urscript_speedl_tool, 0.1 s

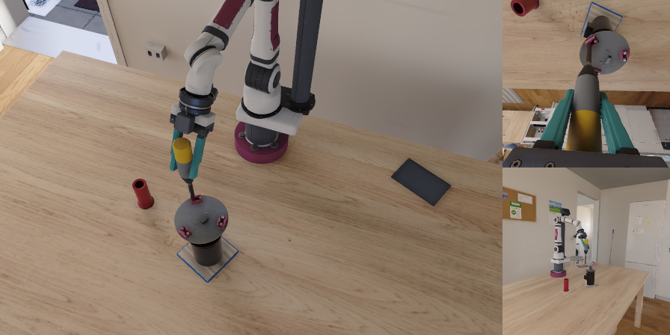R -148 774 546, -23 87 -44, 89 1 -45, 37. Camera 1118, 0 82 58, 100 1 0

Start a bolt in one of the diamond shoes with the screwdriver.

speedl(in_tool([0.000, 0.000, 0.000, 0.00, 0.00, 0.00]), a=5)
rq_move(168)
